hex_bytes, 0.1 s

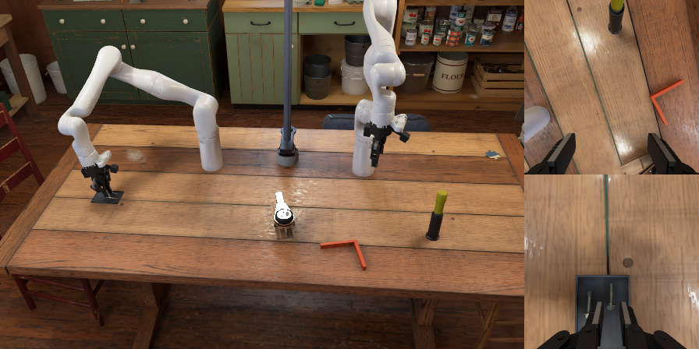R -681 1250 1577, 21 98 -3, -14 0 -99, 20. L 360 1009 1415, 0 100 0, -39 0 -92, 81. Camera 2060, -2 60 80, 100 4 0

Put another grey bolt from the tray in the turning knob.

7FB800819800800800C458008008008008008000E9
